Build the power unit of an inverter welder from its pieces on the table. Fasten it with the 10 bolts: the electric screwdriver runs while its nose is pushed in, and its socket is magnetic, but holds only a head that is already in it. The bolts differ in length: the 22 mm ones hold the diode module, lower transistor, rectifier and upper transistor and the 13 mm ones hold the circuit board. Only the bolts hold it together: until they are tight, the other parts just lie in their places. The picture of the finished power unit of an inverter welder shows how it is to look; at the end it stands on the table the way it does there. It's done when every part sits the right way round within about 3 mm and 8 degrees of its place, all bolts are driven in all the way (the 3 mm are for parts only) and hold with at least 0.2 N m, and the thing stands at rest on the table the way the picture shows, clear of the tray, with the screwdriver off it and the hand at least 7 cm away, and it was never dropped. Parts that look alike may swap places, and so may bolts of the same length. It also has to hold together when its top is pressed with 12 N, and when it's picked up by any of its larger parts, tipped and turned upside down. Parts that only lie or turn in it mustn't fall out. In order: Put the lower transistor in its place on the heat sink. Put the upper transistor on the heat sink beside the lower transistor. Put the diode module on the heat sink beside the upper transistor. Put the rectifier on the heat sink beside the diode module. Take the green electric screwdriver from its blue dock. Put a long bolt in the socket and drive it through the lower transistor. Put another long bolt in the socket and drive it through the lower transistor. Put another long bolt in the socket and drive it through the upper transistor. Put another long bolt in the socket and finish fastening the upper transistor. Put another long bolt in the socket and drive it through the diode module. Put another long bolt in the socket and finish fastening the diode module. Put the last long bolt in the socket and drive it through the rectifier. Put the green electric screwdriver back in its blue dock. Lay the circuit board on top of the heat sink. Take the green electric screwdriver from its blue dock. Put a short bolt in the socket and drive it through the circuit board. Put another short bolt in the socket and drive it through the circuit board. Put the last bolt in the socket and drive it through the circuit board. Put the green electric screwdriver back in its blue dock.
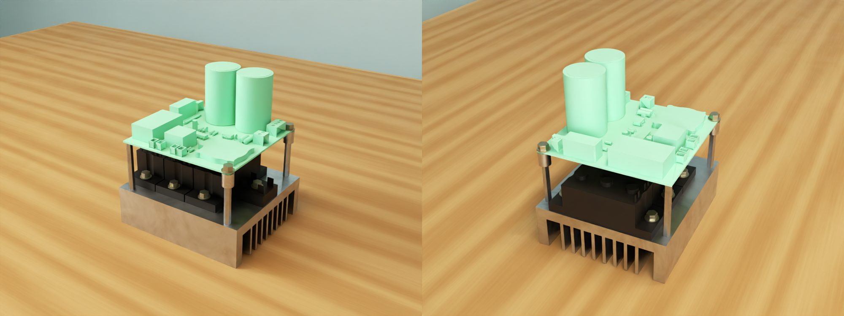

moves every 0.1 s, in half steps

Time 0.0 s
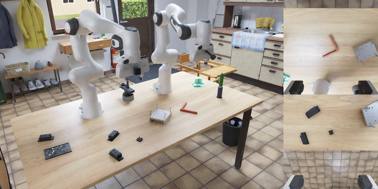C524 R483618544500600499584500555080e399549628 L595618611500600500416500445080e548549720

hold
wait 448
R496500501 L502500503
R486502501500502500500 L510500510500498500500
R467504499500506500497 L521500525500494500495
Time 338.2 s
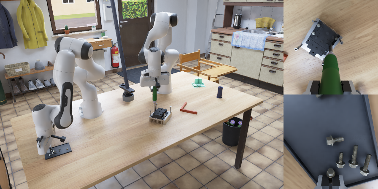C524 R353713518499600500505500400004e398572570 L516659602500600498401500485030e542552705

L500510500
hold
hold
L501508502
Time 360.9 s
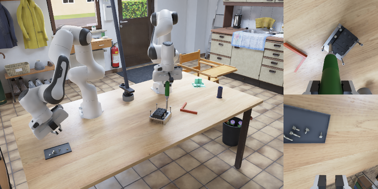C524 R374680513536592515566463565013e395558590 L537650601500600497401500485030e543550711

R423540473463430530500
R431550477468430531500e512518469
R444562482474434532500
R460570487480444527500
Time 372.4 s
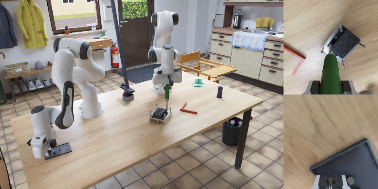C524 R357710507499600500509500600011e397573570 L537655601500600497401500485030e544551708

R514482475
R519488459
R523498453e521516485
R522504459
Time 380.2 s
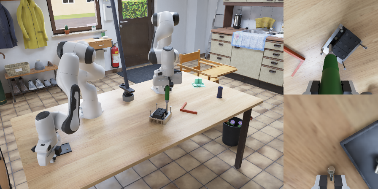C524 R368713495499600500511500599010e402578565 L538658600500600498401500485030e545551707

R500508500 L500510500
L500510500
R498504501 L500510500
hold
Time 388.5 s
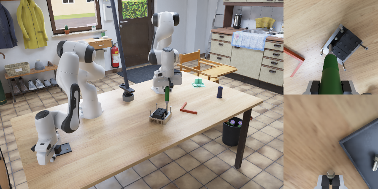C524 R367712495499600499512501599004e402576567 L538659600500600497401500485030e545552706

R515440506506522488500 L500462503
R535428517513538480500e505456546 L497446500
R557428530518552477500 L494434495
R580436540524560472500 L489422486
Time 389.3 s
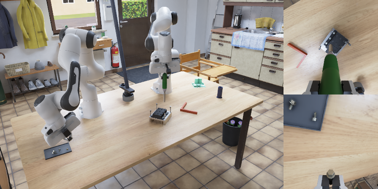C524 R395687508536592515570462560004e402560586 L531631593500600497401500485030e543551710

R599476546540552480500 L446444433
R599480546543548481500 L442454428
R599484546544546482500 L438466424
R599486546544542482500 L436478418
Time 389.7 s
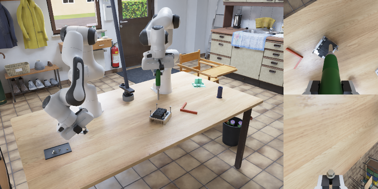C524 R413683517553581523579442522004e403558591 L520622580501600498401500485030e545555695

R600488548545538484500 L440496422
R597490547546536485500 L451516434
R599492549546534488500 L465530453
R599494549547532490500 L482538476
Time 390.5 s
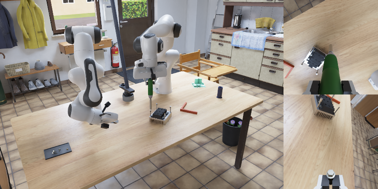C524 R458679539581547535558448437004e410558592 L507630563500600497401500485030e545565677

R601500549546518491500
R600498551544516492500
R599500549542514493500
R599502546542512493500
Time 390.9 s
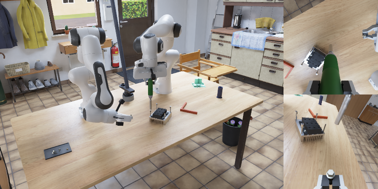C524 R477679548587533537548467418004e416561590 L507630563500600497401500485030e545565678

R596504546541510495500e546520491
R595504544536508495500
R587504540529506496500
R571504535522504496500
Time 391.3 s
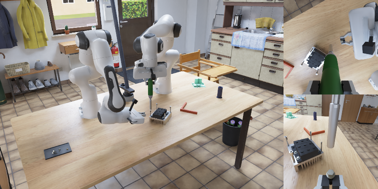C524 R500679559590517539541493409004e425565589 L507630563500600497401500485030e545565678

R551504525516502498500
R533502518510502500500
R517502510
R508500504502500499500
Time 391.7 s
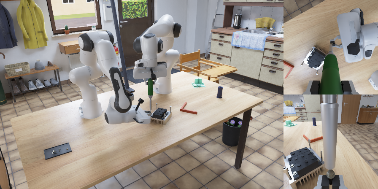C524 R507680563591514539539500408004e428566589 L507630563500600497401500485030e545565678

hold
R500500500500500500500
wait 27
R500498500
R500494500
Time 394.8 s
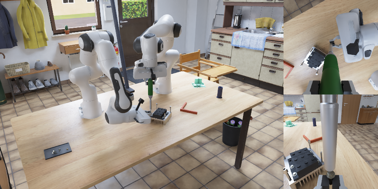C524 R508680563591513539540500408004e429566588 L507630563500600497401500485030e545565678

R500490500
R500488500
R500488500
R498488501
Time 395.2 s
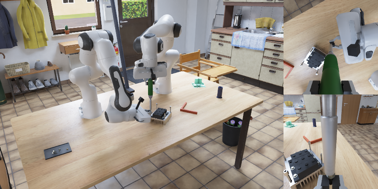C524 R508677563591513539540500408004e427565590 L507630563500600497401500485030e545565678

R500486500
R500486500
R500488500
hold
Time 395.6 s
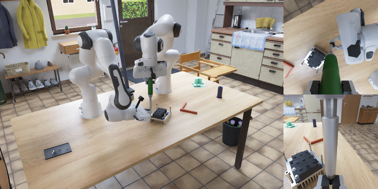C524 R507676563591514539539500408004e426564591 L507629563500600497401499485030e545565678

hold
hold
R502498499
hold
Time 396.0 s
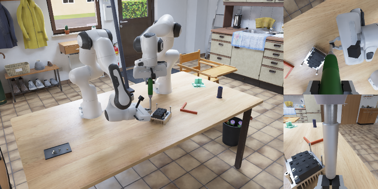C524 R508675563591513539540500408004e426564591 L507629563500600497401500485030e545565678

R501496502
hold
R500496503
hold
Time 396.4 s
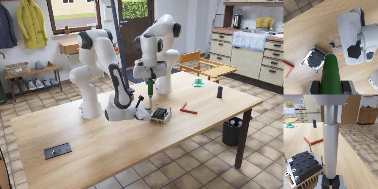C524 R508675563591513539540500408004e426564591 L507629563500600497401500485030e545565678

R498498501
R500502500
R500504497500500500505
R499506498
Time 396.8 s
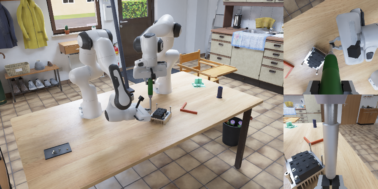C524 R508676563591513539540500408003e427564591 L507630563500600497401500485030e545565678

hold
R500504500
R500502500
hold
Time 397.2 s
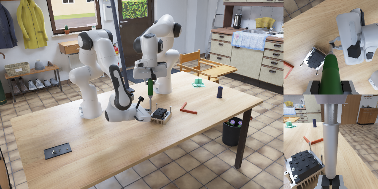C524 R508676563591513539540500408003e427564590 L507630563500600497401499485030e545565678

hold
hold
hold
hold
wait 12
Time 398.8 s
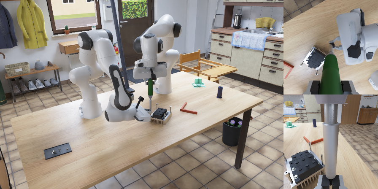C524 R508676563591513539540500408003e427564591 L507630563500600497401499485030e545565678

hold
hold
hold
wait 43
R500500500500500500515
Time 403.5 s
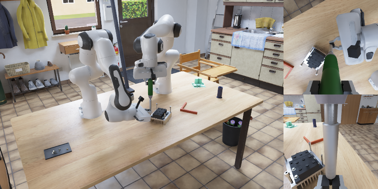C524 R508676563591513539540500408004e427564591 L507630563500600497401499485030e545565678

R500500500500500500509
hold
hold
hold
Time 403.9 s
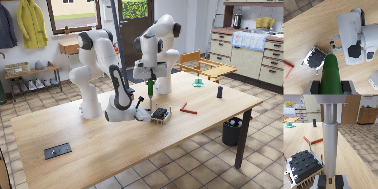C524 R508676563591513539540500408013e427564590 L507630563500600497401500485030e545565678

hold
R496500498
R485500494
R473498487
R461498481
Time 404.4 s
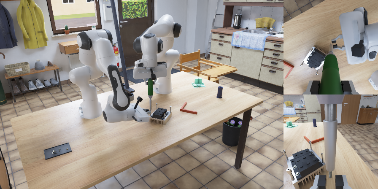C524 R505676562591513539539500408013e426564590 L507630563500600497401500485030e545565678

R448496477498500501504 L501498504
R429498468494500502500 L505496514
R415496463491498504500 L510494530
R407496462489498506500 L517492552
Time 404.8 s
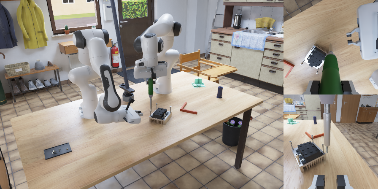C524 R493676557591516539539498408017e420562589 L508630565500600497401500486030e545563681

R405496463488498507500 L520490575
R404498461486496508500 L523490592
R403498460484496509504 L528494601
R403496457483496510500 L529500600
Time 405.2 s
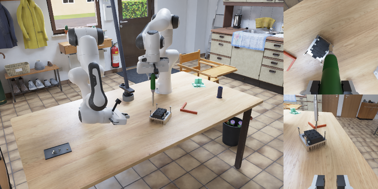C524 R469675547589525538541490410017e412560590 L513629585500600496401499486030e543553701

R403496460481496511503 L528510599
R401496461480494513500 L527526597
R400496462478494514500 L523544588
R398498463476492515500 L516562565
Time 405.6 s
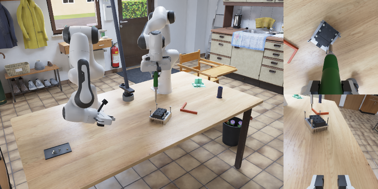C524 R448674539585539536546481413020e405558592 L519635605500600496401499485030e538550721

R397498465472490516503 L508566541
R394500464470490517500 L503560518
R394502464471488519504 L501548502
R395504463471486521500 L502534499
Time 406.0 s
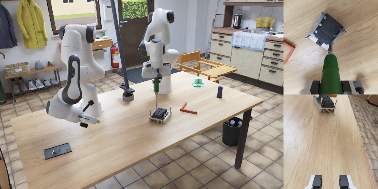C524 R425674531577555533555469422025e400556594 L520648610500600497401500485030e538550720

R397506462468484524500 L502518499
R395510463466480525500 L499506498
R395514463466478528504
R395518466465476531500
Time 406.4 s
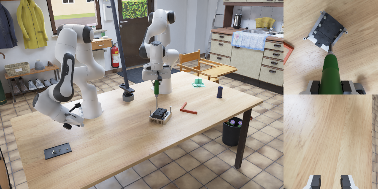C524 R402676523561575526571463440029e397556595 L520651610500600497401500485030e539550718

R395522466464472532503
R396526467465468536500
R399532468464466539500
R405544469465462543500
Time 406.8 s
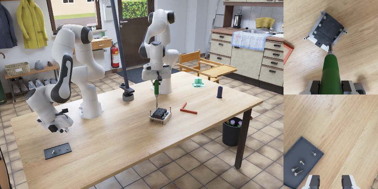C524 R380681516535592515590471468032e396556593 L520651610500600497401500485030e539550718

R413558473468462544500e521518465
R432574478474464542500
R453580487481470534500
R478574494488482524500
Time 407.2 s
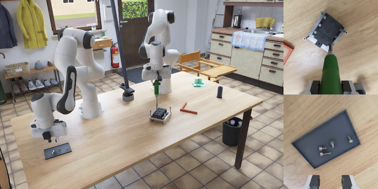C524 R365693512508600504600492494032e400562583 L520651610500600497401500485030e539550718

R490558497492492513500
R499540498
R502524499
R502510499
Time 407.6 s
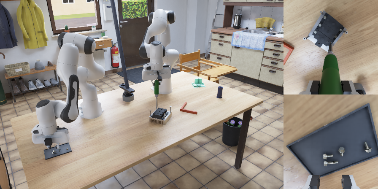C524 R363704511500600500600500501032e402567576 L520651610500600497401500485030e539550718

hold
hold
hold
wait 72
R500504500 L500500500
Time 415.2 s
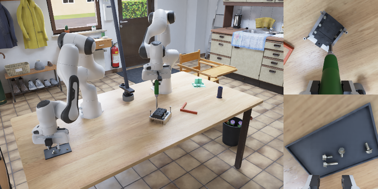C524 R364705511500600499600500500032e402567576 L520651610500600497401500485030e539550718

R498512501 L502504499
R498520501 L502508499
R500524500500502500500 L499508498
R502524499 L499506498
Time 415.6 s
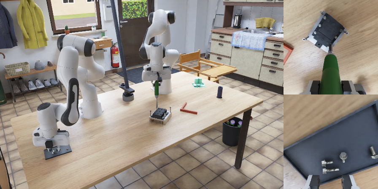C524 R363709511500600499600500500032e401569573 L520652610500600497401500485030e539550717

R502518499 L500506500
R500512500
R499508498 L501502502
R500510500 L502502499
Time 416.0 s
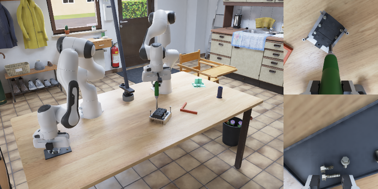C524 R363712511499600499600501500032e401572571 L520653610500600497401500485030e539550717

R502508499 L502504499
R500506500 L500504500
L500502500
R500502500 L500502500
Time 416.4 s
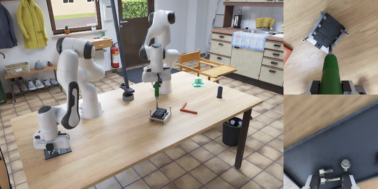C524 R363713511500600499600500500032e401572570 L520655610500600497401500485030e539550716

L500504500
hold
hold
R500500500500500500495 L500498500
hold
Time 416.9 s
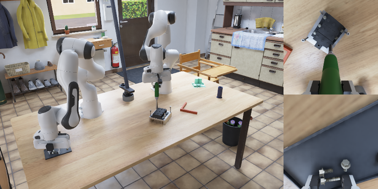C524 R364713511499600499600501500032e401573570 L520655610500600497401500485030e540550715

hold
R500500500500500500495
hold
R500500500500500500495
hold
R500494500
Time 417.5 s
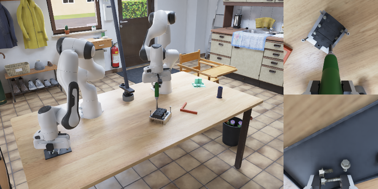C524 R364713511499600499600501500027e401573570 L520655610500600497401500485030e540550715

R500484500
R502478509
R508482524
R515490541
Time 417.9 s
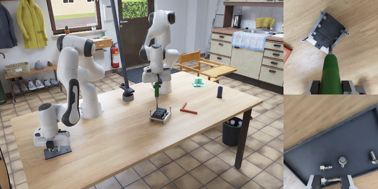C524 R364710513500600499600500500027e401569574 L520655610500600497401500485030e540550715

R518498551
R516504548
R511506539
R507510522
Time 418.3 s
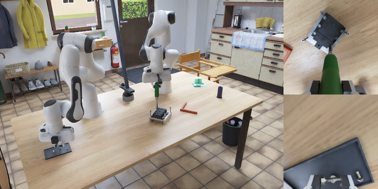C524 R367710523499600499600501500027e401566578 L520655610500600497401500485030e540550715

R504516509
R502518503
R500512500
R499506498
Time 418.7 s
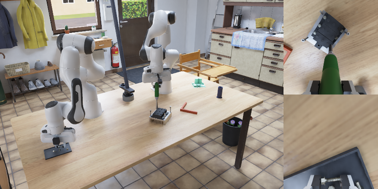C524 R368713524499600499600501500027e400568576 L520655610500600497401500485030e540550715

hold
R500502500
R500502500500500500514
R500502500500500500505
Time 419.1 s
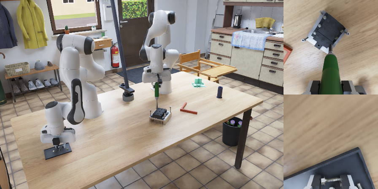C524 R368713524499600499600501500031e400568575 L520655610500600497401500485030e540550715

R500500500
R500492500500500500495
R500484500
R502474499
